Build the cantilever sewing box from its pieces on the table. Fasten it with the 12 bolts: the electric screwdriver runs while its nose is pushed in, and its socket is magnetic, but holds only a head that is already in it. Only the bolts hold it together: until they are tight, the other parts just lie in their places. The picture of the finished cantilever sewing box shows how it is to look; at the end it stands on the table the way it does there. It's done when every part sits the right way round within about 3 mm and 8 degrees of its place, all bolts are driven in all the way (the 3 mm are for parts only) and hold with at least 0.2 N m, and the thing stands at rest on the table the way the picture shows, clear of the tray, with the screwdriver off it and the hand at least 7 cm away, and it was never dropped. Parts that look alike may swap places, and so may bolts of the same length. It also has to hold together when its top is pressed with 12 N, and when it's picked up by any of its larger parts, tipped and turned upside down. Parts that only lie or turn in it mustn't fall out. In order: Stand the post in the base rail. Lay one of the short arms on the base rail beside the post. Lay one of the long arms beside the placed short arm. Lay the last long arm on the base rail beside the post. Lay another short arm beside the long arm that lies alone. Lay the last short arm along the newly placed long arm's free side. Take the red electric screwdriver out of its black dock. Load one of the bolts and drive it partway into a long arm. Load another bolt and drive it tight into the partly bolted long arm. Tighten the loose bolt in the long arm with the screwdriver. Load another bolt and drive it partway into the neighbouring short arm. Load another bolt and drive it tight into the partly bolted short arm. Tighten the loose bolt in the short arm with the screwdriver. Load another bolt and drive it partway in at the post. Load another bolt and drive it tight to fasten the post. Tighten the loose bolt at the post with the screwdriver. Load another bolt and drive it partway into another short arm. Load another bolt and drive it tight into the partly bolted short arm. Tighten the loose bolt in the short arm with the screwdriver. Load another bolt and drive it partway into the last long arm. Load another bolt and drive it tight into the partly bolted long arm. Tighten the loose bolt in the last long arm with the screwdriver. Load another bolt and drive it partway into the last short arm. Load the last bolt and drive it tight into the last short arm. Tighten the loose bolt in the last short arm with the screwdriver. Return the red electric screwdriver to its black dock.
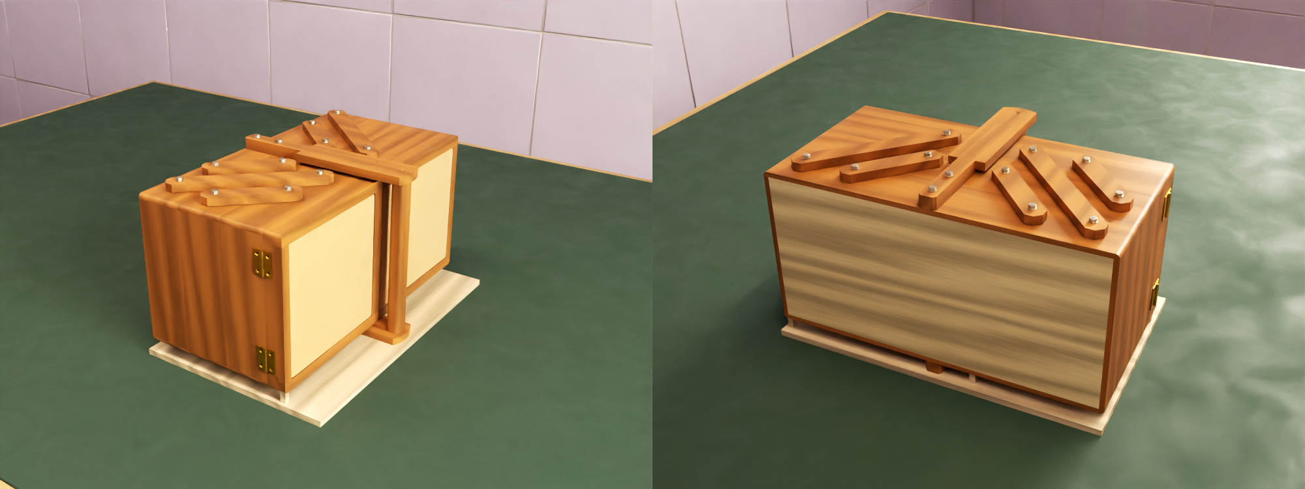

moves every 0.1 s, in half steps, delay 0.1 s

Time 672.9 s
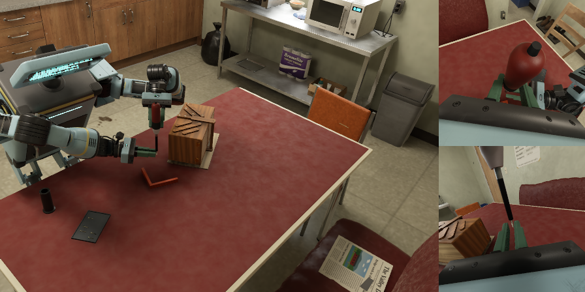C536 R455741559599511507507501400011e364686508 L457707557505570428400500493033e466721652

R461520434551532513500 L504462517
R468520420563542515496 L514454542
R473524417570546513500e466538449 L522458566
R476532422570548513500 L525474580e490488571
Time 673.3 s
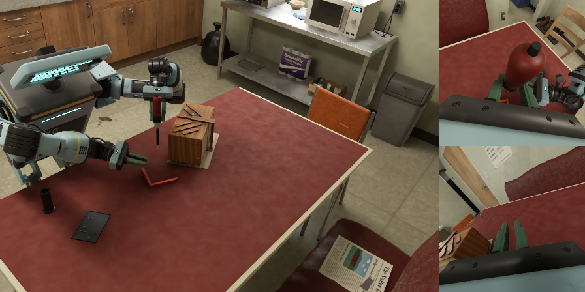C536 R447744546597520490483535408010e357691498 L458700561505570428400500493033e467718652

R474536426568550513500 L531484587
R469536429567552510500 L536488591
R463542433567554510500 L534494592
R459540438565556509500 L530496590
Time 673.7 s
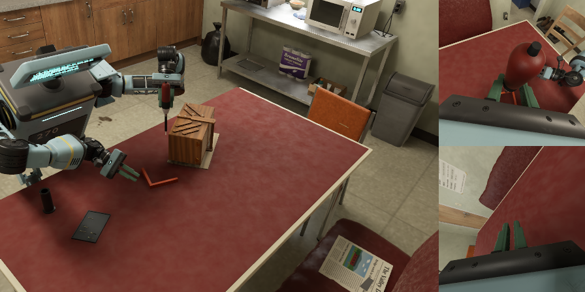C536 R441752529587540470450571450010e350701489 L465696580505569428400500493033e464717669

R457542445562558511500 L530500590
R451540454560558510500e472534479 L534506590499500502500
R450538462556558510500 L533512587e428460612
R453534472550556510500 L528512579500500500500e408426613
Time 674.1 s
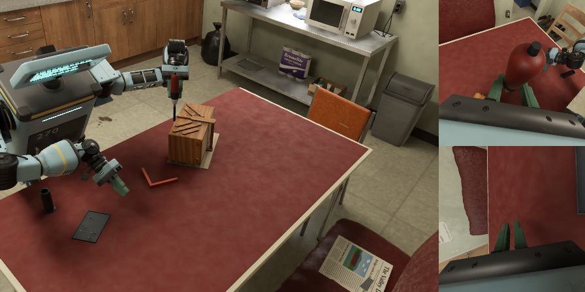C536 R431761517567563461436576513010e343710483 L472696600505569428400500493033e454715689

R453534478548556509500 L525510576
R445538481549560512500 L528514583e409428572
R440542490550564515500 L531520589
R439538496547568516500 L531528589
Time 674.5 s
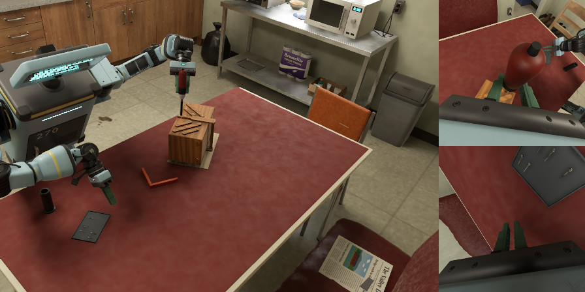C536 R420769512544582465449555566010e338717480 L478700617504569428400499494033e434699710

R440536505547570518500 L527538581
R440536512546570520500e481532495 L521548563
R443536515543568523500 L514552542
R447542516536564522500 L507544520
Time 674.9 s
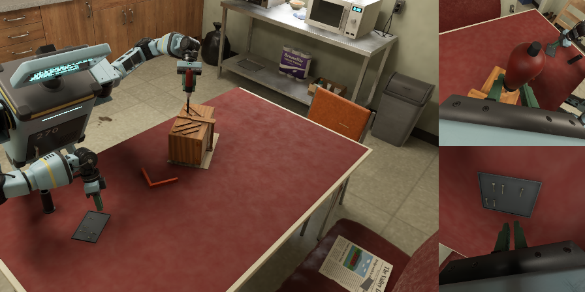C536 R407778512518597482489521597010e334725479 L484708634504569428400499493033e423696717

R458546516529552519500 L500528504
R475542510517528511500
R490532503 L498500499
R497518501
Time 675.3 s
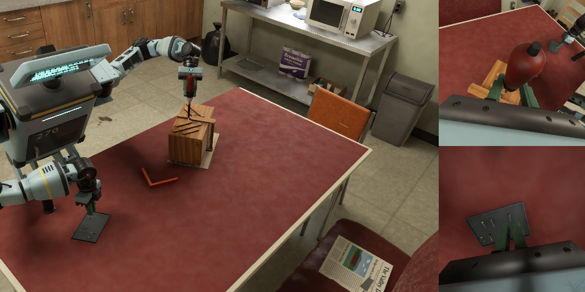C536 R398787515501600500524500597010e330733479 L485715637504569428400499493033e420696718

hold
hold
hold
hold
hold
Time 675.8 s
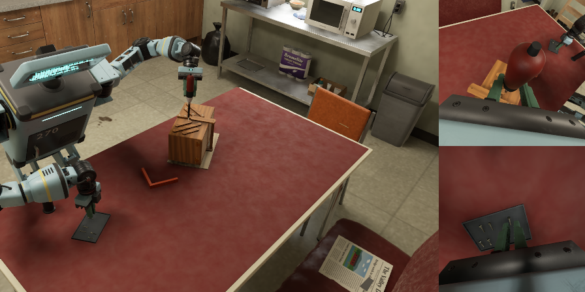C536 R397789516501600500524500597010e329734479 L485715637504569428400499493033e421696718

hold
hold
hold
hold
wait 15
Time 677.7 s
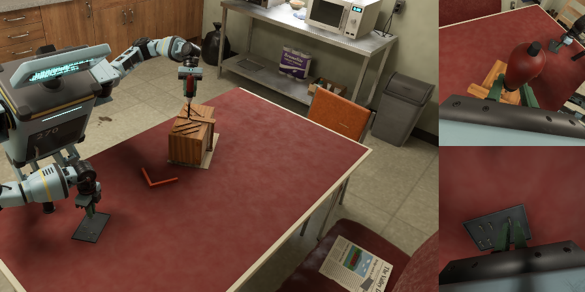C536 R397789516501600500524500597010e329734479 L485715637504569428400499493033e421696718

hold
hold
hold
hold
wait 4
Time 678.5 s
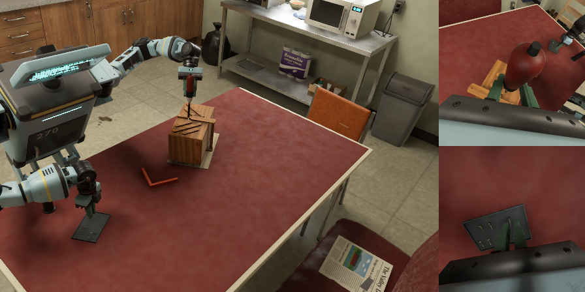C536 R397789516501600500524500597010e329734479 L485715637504569428400499493033e421696718

hold
hold
hold
hold
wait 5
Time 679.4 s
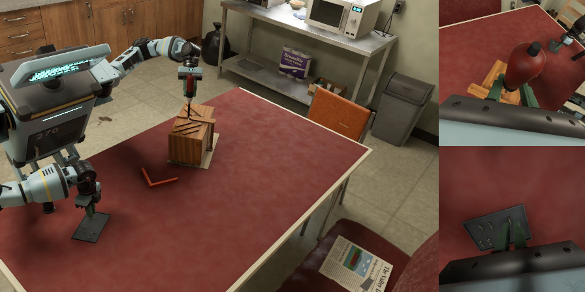C536 R397789516501600500524500597010e329734479 L485715637504569428400499493033e421696718

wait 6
R500502500 L502500501
R500504500499502502500 L509504499
R499506497 L511506498
R499508497 L507504498
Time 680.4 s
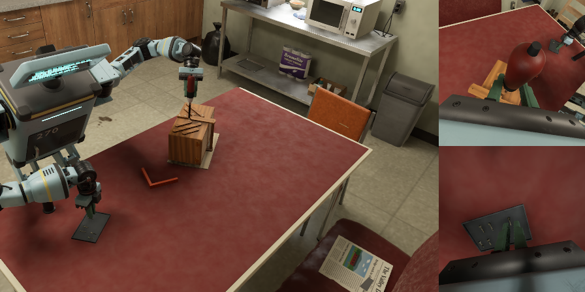C536 R398790516500600500525500597010e330735479 L486716637504569428400499494033e421696718

R499510497 L501502498
R499508497 L498502499
R499506497
R501506498 L501504498
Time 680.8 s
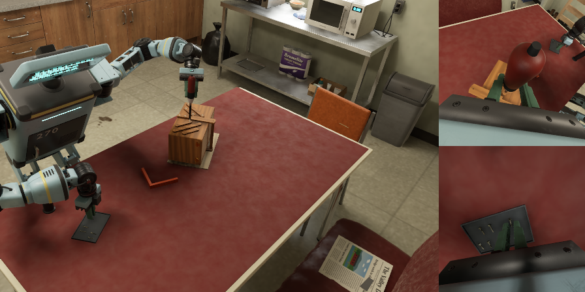C536 R397791515500600500525500597010e329735479 L486716636504569428400500493033e422696718

L503504499
R500504500 L502502501
hold
R501502498 L497502501
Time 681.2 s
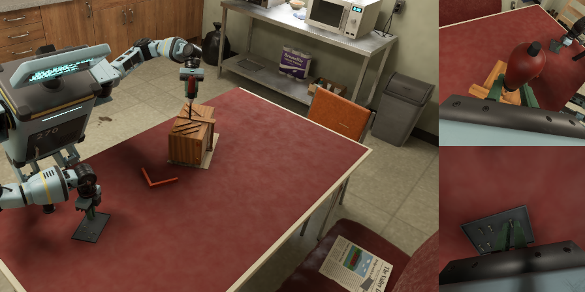C536 R397792515500600500525500597010e329736479 L486716636504569428400499493033e422696718

hold
R502502501 L496502499
R501502503
R499502502 L499500497
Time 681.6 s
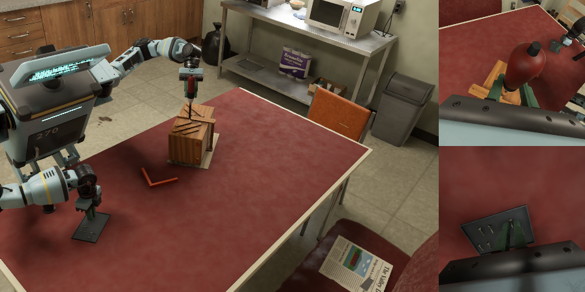C536 R397793515500600500525500597010e329736479 L486716636505569428400500493033e421696718

R500502500 L501500498
R500504500 L503502497
L503502499
R500502500
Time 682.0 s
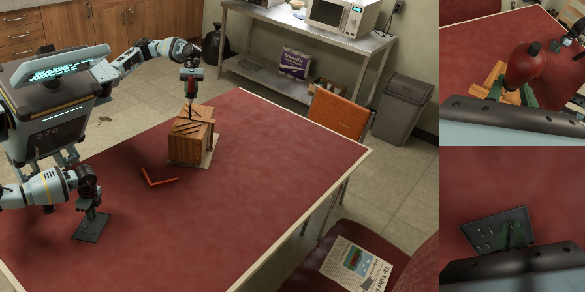C536 R397793515500600500525500597010e329736479 L486716636504570428400499493033e422696718

R500502500 L500502500
R500504500 L500504500
R500504500
R499504497 L500504500
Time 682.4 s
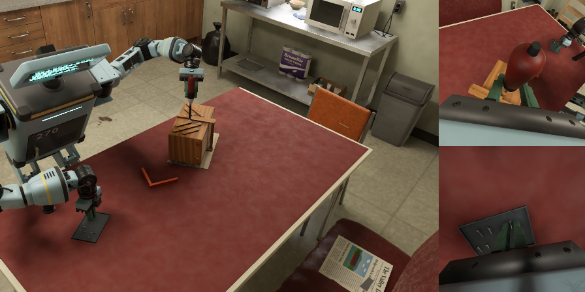C536 R397794515500600500525500597010e329737479 L486716636504569428400500493033e422696718

R499504497
hold
hold
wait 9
L501500498
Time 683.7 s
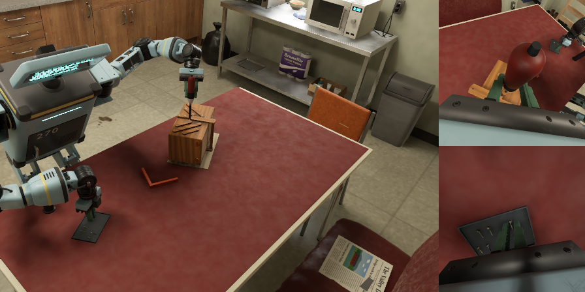C536 R397794515500600500525500597011e329737479 L486716636504569428400500493033e422696718

L503494499
L496490499
L487486500498500499500
L487488500
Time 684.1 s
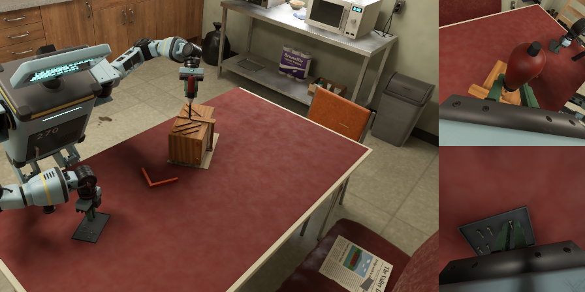C536 R397794515500600500525500597010e329737479 L486715636504569428400499493033e422696718

hold
hold
hold
hold
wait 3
